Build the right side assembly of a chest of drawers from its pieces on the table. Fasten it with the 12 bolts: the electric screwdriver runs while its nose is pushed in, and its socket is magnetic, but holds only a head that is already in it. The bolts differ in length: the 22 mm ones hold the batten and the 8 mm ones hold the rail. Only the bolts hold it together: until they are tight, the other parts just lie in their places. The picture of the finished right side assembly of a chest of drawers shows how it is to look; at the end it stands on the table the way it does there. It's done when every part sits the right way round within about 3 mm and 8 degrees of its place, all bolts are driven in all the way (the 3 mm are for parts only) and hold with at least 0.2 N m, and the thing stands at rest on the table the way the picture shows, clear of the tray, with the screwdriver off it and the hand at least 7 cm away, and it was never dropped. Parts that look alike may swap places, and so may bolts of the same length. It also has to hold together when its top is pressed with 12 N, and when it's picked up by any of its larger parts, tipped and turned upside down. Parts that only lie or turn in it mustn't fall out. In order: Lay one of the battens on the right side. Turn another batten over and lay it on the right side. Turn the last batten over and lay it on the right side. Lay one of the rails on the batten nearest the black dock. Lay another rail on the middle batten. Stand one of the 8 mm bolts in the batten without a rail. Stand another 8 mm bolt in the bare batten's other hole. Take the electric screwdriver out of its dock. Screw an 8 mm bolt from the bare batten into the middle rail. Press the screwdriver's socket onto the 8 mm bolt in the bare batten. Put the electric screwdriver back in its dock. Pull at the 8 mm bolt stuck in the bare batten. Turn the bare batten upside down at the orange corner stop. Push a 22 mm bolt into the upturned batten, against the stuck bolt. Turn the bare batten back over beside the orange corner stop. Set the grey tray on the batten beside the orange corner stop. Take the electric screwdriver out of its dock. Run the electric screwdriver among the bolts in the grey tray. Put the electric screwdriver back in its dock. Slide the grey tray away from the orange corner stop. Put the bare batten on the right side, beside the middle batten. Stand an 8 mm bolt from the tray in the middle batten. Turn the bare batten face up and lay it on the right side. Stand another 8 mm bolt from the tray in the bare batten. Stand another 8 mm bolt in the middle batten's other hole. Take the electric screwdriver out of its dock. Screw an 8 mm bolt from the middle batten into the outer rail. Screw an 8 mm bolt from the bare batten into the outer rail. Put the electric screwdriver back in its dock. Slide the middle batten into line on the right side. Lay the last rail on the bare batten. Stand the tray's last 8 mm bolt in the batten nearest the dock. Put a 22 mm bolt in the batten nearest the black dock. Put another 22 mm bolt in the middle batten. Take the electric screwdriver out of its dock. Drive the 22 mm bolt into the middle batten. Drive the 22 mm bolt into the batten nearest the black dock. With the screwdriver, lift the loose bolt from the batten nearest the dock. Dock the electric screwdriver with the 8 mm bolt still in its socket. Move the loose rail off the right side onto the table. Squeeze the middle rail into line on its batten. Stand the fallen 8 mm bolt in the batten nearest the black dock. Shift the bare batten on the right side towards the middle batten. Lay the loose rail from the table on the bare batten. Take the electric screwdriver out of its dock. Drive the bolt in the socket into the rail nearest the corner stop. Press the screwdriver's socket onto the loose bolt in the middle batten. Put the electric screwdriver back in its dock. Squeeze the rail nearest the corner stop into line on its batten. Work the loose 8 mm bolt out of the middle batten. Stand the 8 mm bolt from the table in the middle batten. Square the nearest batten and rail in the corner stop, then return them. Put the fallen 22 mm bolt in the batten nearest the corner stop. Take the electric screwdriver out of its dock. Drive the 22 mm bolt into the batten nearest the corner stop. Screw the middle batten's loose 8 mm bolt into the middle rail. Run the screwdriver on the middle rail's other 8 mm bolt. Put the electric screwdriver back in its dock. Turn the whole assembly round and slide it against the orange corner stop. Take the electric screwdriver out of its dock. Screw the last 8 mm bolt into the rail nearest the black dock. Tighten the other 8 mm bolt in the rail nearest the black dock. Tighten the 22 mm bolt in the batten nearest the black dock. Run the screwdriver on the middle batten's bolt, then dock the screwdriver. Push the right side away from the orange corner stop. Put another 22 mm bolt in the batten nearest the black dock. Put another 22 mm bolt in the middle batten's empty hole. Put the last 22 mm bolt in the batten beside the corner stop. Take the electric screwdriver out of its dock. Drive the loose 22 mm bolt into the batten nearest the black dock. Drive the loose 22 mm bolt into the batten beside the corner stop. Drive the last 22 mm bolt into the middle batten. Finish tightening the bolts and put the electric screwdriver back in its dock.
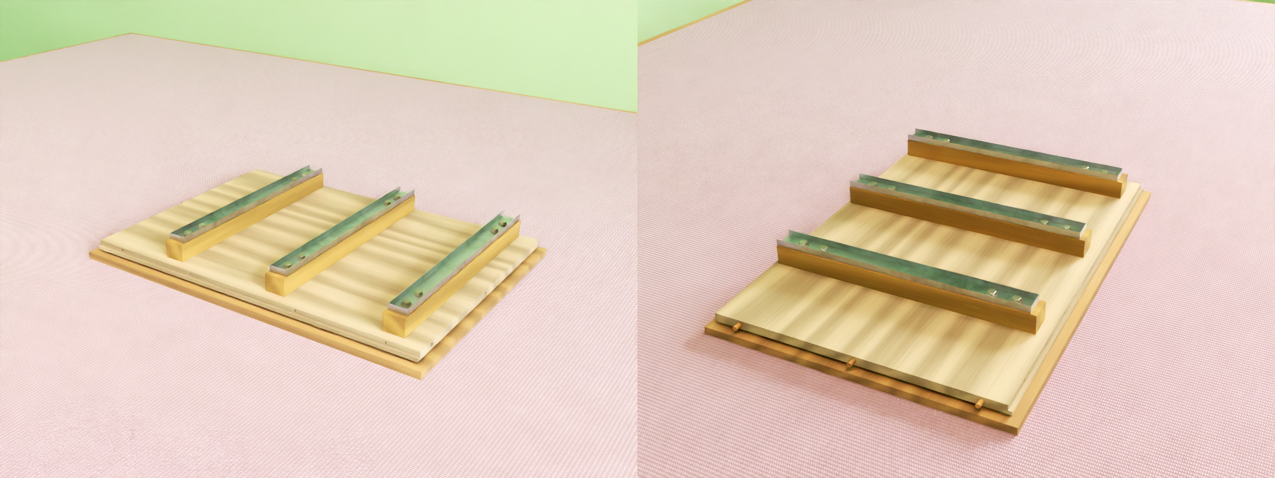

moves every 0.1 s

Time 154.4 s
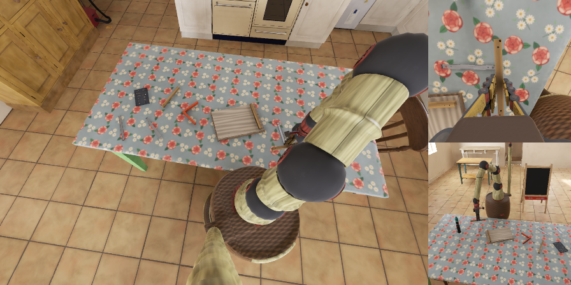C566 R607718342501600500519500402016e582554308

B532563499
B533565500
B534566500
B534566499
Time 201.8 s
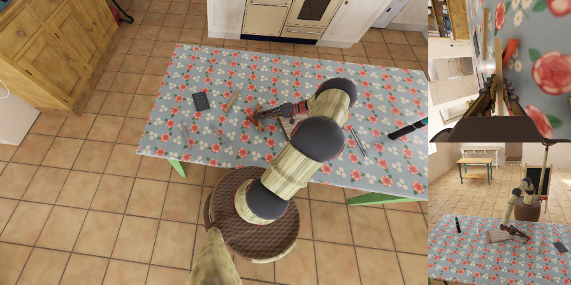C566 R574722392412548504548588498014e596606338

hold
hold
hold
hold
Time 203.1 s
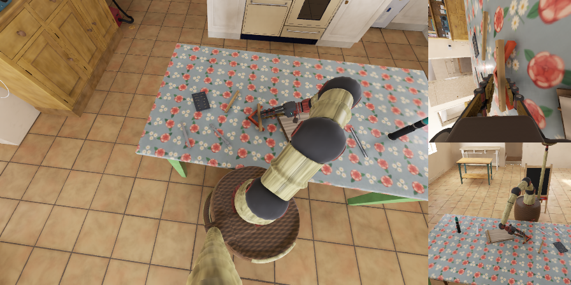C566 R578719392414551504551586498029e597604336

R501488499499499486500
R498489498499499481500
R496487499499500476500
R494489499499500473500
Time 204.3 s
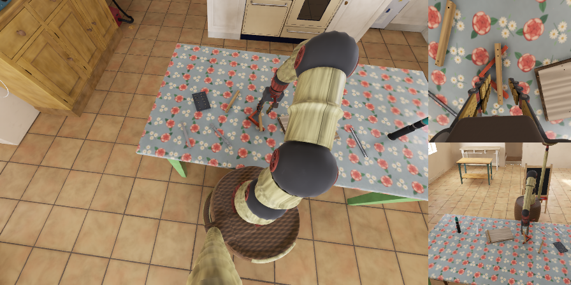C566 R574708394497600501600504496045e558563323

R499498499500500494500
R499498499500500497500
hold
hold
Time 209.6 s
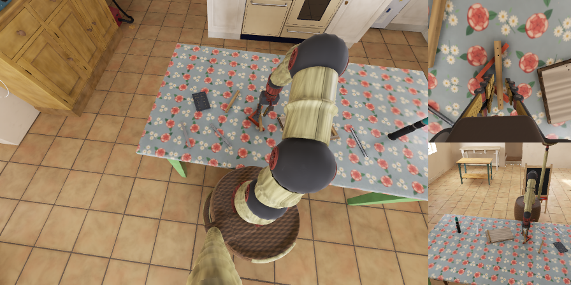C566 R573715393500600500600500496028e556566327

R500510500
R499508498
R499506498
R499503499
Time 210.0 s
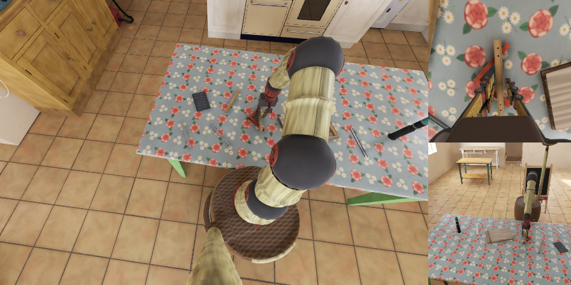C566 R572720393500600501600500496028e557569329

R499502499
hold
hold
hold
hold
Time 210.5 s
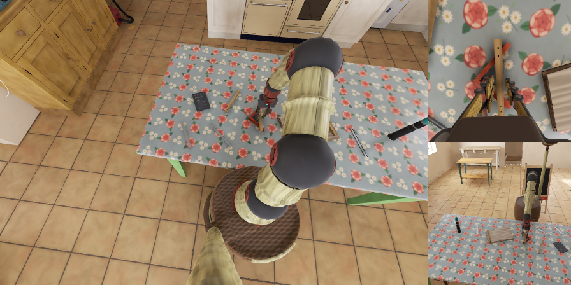C566 R572721393500600501600500496028e557569329

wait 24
R500498499500499500472
hold
hold
hold
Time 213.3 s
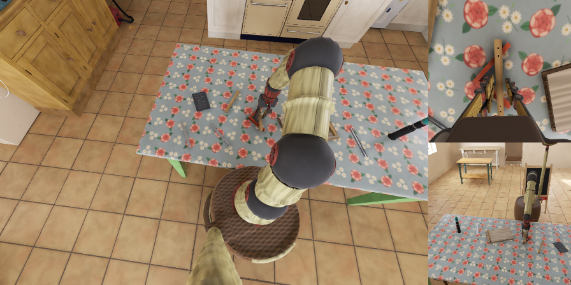C566 R572721393500600501600500497027e557569329

hold
hold
hold
hold
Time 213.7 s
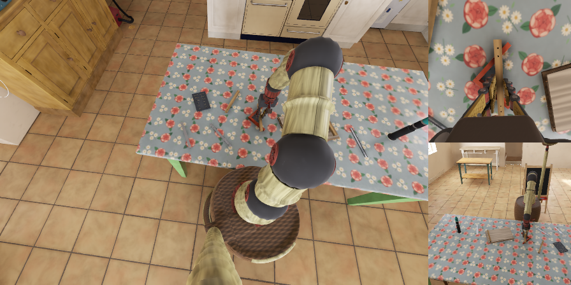C566 R572721393500600501600500497016e557569329

hold
hold
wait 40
R499497499
R499494498
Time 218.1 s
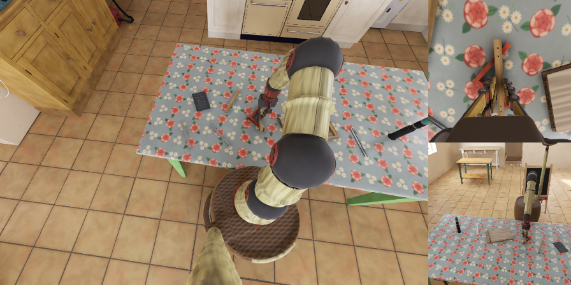C566 R572721393500600501600500497016e557569329

R499490498
R500484498
R502480499
R508477498
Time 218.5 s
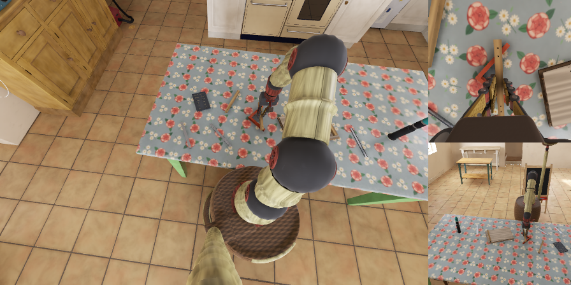C566 R573715393500600501600500497016e557566326

R516480496500499500500
R527485495500497500500
R537492492500496500500
R547496492500496500500
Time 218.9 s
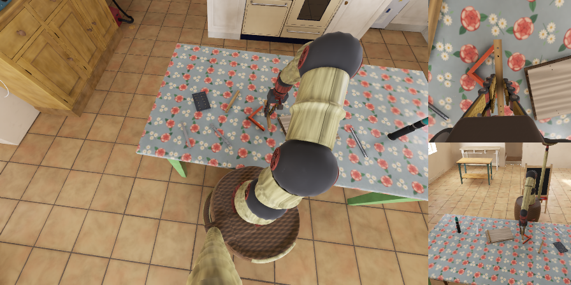C566 R581709392500600501600500500016e562563323

R552497491500496499500
R552498491500495499500
R550499490500495499500
R550500490500495499500
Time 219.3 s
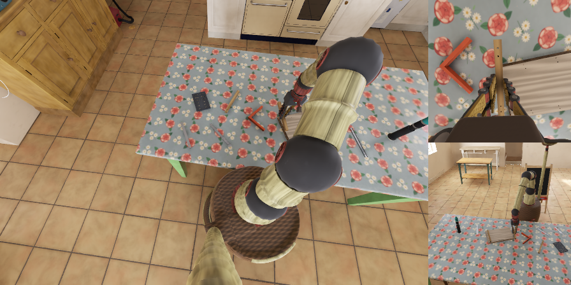C566 R605709388499600501600501507016e572565322

R551499491500495498500
R551499491500495498500
R551499491500495499500
R551499491500495499500
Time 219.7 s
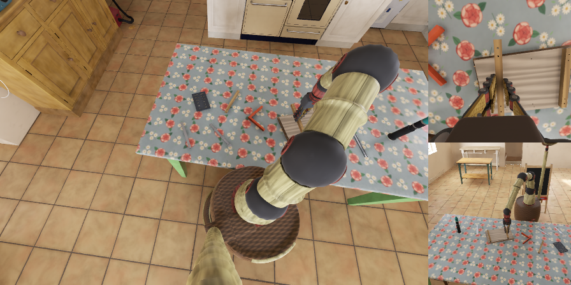C566 R627710384500600501599500515016e583569321

R550498491500495499500
R545500492500496499500
R539503493500496499500
R530508493500497499500
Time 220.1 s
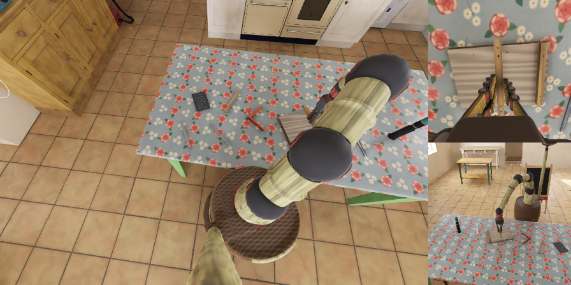C566 R647711382500600500598500521016e593574321

R521511494500498499500
R510512497
R503511498
R500509499
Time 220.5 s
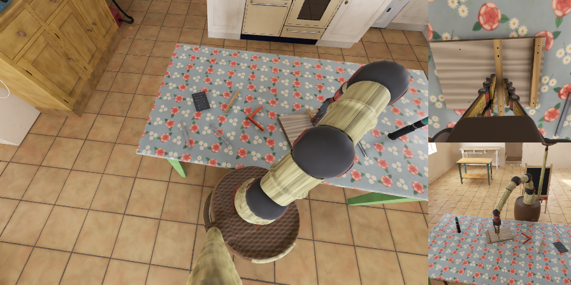C566 R653717380500600500597500523016e597579322

R499506499
R499503500
hold
hold
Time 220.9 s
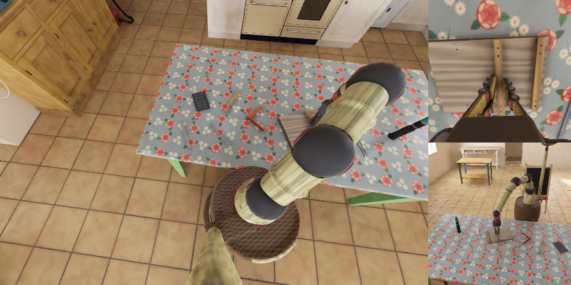C566 R653719380501600500597499523016e598580323

hold
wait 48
R499500499
R498502499501500500500
R498504500
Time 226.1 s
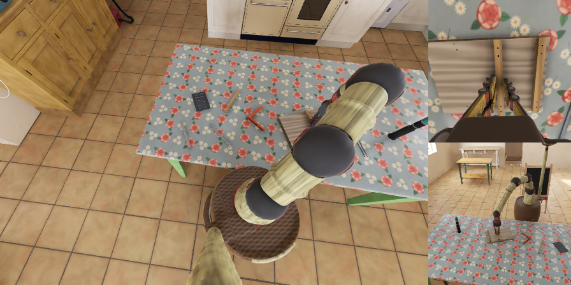C566 R652720381500600501597499523016e598581323

R499504500
R499503500
R499502499
R499501499
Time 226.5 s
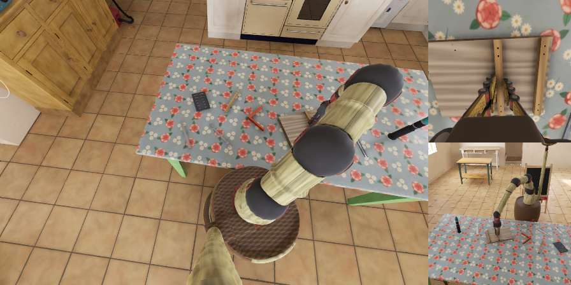C566 R652722381500600501597499523016e598582324

hold
hold
hold
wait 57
R500499499500500500515
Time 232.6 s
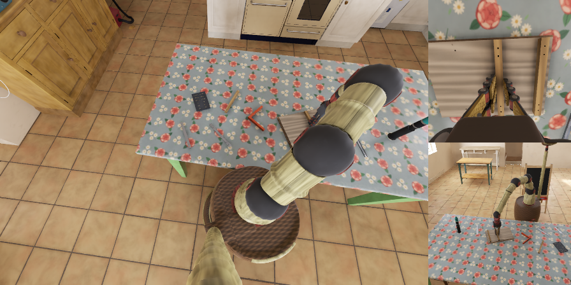C566 R652722381500600501597499523016e598582324

R500499499500500500514
hold
hold
hold
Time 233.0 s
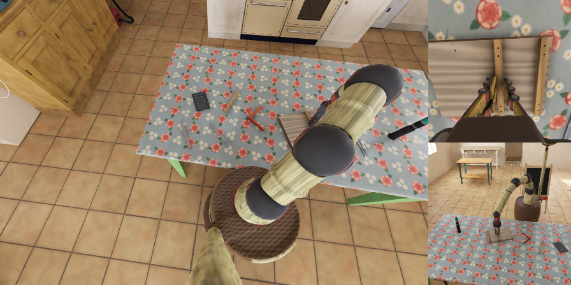C566 R652722381500600501597500523017e599582324

hold
hold
hold
hold
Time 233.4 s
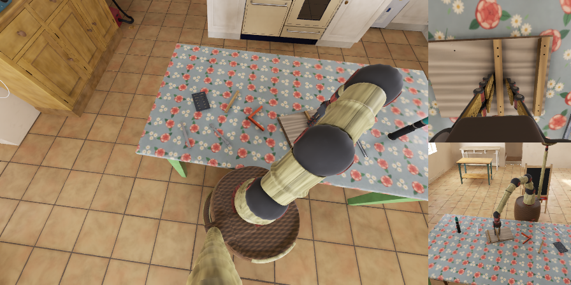C566 R652722381500600501597499523030e598582324

hold
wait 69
R499496498
R499494498
R500488498
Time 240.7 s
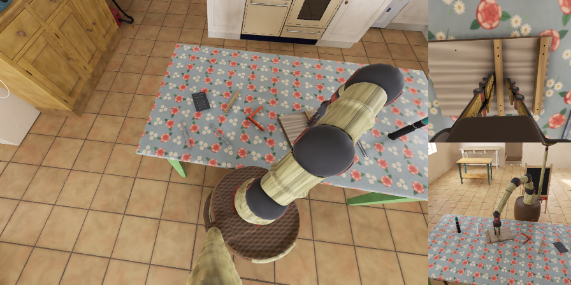C566 R652721381500600501597499523030e598581323

R499482498
R497477500
R494474501500501500515e492492496
R487476504500502500500
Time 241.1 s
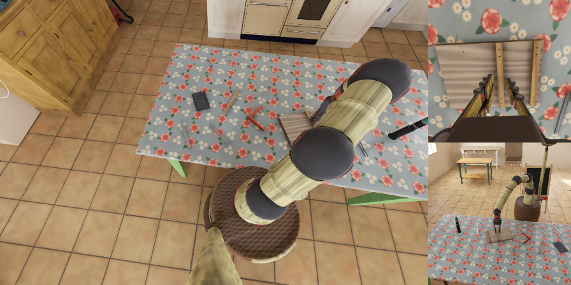C566 R651712381501600501597499523030e595576321

R478481507500504500500
R468486512500505500500
R459493515500507501500
R452497517500508501500
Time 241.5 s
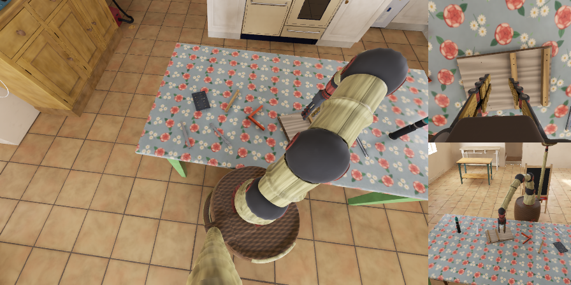C566 R636706387501600501599499513045e587570322

R450498518500508500500
R449498518500508500500
R449498517500508501500
R451497517500508501500
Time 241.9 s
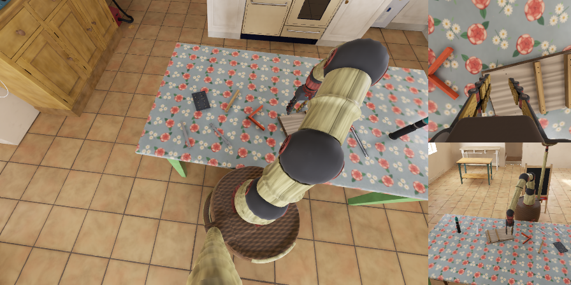C566 R615706395501600501600499502045e577567325

R451498518500508501500
R451498519501508501500
R451499518501508501500
R451498518500509501500
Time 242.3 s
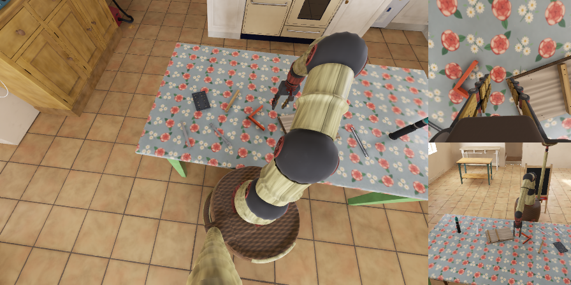C566 R594706403501600501599499489045e567566329

R450499518500509501500
R450499519500508500500
R450500518501508500500
R450499518501508501500
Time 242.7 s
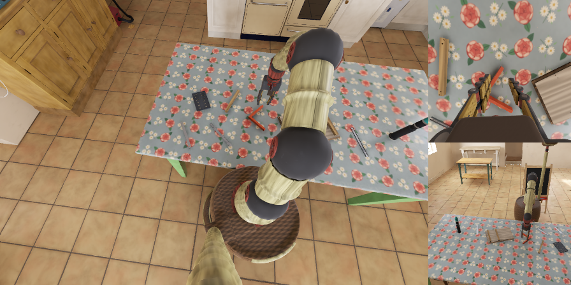C566 R573707411501600501597499476045e557567333

R451500517500508501500
R452499517500508501500
R451499516500508501500
R451498517501508501500
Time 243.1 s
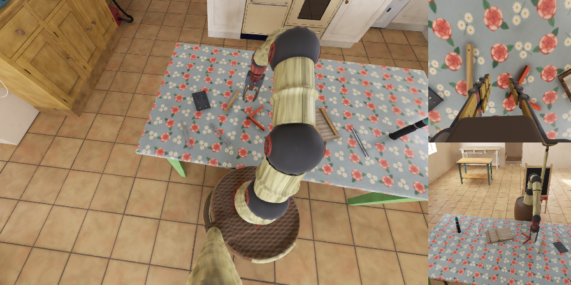C566 R552707418501600500594499465045e548569337

R451499516501508501500
R456500514501507501500
R462503511500506500500
R472504509500505500500
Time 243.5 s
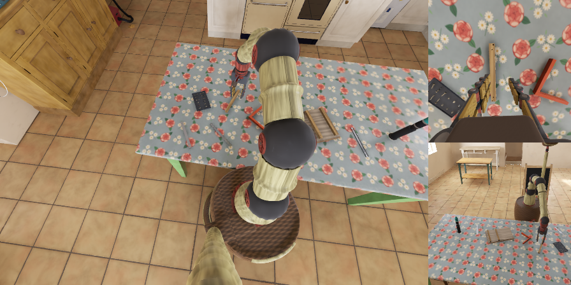C566 R535708424501600500590499456045e539573341

R481507505501503501500
R491506502501502501500
R497505499
hold
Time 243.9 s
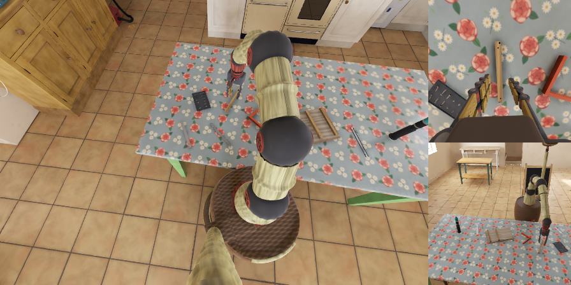C567 R531711425501600501588500453045e536575343

R500500498
hold
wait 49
R500499499500500500490
R500501499
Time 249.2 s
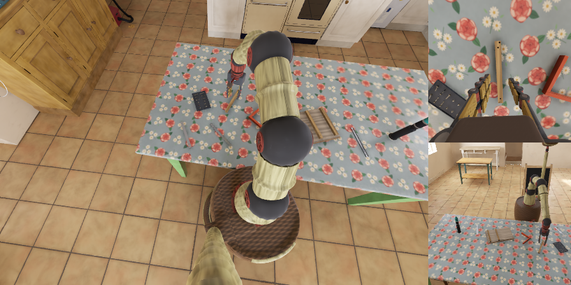C566 R531712425500600501588500453045e536575343

R500503500
R501507500
R501511501500500500486
R501514501
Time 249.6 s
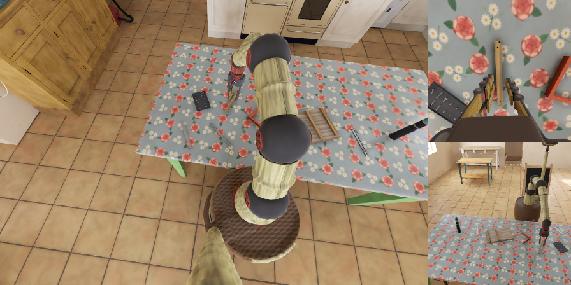C566 R531716426500600500588500453028e536578345

R500514502
R500513501
R500510500
R500507499
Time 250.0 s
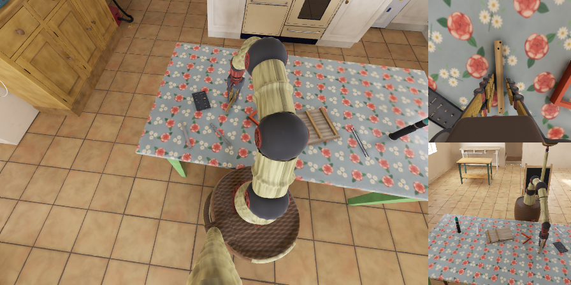C567 R531722427500600501588500453029e536582347

R500505498
R500503499
R500501499
hold
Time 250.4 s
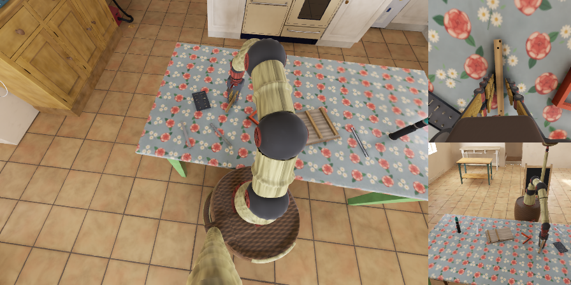C567 R531724426500600501588500453029e536583348

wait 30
R500499499500500500471
hold
hold
hold
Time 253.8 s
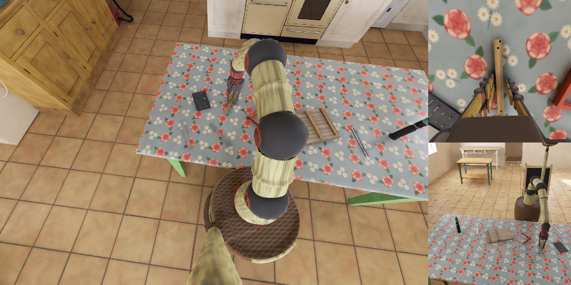C567 R531724426500600501588500453028e536584348

hold
hold
hold
hold
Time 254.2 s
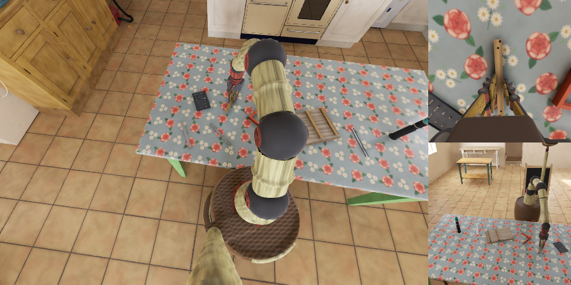C567 R531724426500600501588500453017e536584348

hold
hold
hold
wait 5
R500496499
